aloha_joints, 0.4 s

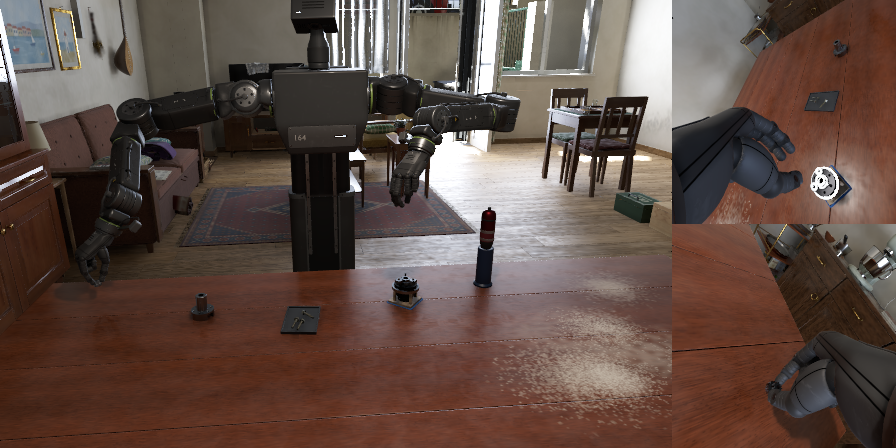R joints 13 85 -47 93 35 -46 90, 415 -580 58, 0 1 -100, 63 -78 0, 1, tips 13 29 104, 13 49 105, 5 37 56, -8 35 50, -18 34 45. L joints 69 67 -73 127 72 -57 16, 445 165 240, 0 1 -100, -70 71 1, 20, tips 13 -23 104, 20 -55 106, 5 -56 105, -8 -34 56, -18 -32 50. Torso joints 749. Base. Camera 1565 -73 582, -94 7 -33, 7 100 -1
[1.204, 1.178, -1.275, 2.225, 1.256, -0.994, 0.280, 0.25, 0.013, -0.023, 0.104, 0.020, -0.055, 0.106, 0.005, -0.056, 0.105, -0.008, -0.034, 0.056, -0.018, -0.032, 0.050, 0.224, 1.475, -0.820, 1.629, 0.607, -0.803, 1.568, 0.02, 0.013, 0.029, 0.104, 0.013, 0.049, 0.105, 0.005, 0.037, 0.056, -0.008, 0.035, 0.050, -0.018, 0.034, 0.045, 0.749, 0.000, 0.000, 0.000]

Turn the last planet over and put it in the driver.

[1.206, 1.169, -1.275, 2.226, 1.250, -1.002, 0.292, 0.25, 0.013, -0.023, 0.104, 0.020, -0.055, 0.105, 0.005, -0.056, 0.105, -0.008, -0.034, 0.056, -0.018, -0.032, 0.050, 0.224, 1.471, -0.820, 1.617, 0.612, -0.794, 1.560, 0.00, 0.013, 0.033, 0.103, 0.014, 0.044, 0.104, 0.005, 0.037, 0.056, -0.008, 0.035, 0.050, -0.017, 0.034, 0.045, 0.749, 0.000, 0.001, 0.001]
